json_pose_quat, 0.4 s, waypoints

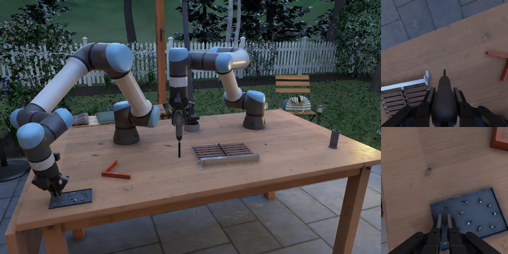R 601 -742 40, -32 10 -94, 28 96 1, 8. L 522 -239 245, 1 1 -100, -33 -94 -1, 34. Camera 1639 -570 612, -90 31 -32, 32 95 1
{"right": {"position": [0.601, -0.742, 0.040], "rotation": [0.170, -0.138, -0.975, -0.029], "gripper": 0.008}, "left": {"position": [0.522, -0.239, 0.245], "rotation": [0.004, -0.986, 0.169, -0.003], "gripper": 0.034}}

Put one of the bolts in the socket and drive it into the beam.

{"right": {"position": [0.601, -0.742, 0.028], "rotation": [0.171, -0.134, -0.976, -0.028], "gripper": 0.009}, "left": {"gripper": 0.024}}
